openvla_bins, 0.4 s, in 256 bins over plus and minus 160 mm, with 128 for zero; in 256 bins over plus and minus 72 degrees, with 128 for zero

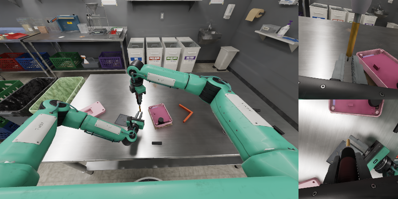R -67 -5 653, 0 70 71, 53 61 -59, 30. L -68 101 749, 23 -58 78, 97 16 -16, 14. Base. Camera 705, 0 -70 -72

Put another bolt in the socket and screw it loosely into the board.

132 116 119 128 128 128 22 128 128 128 128 128 128 33 128 128 128
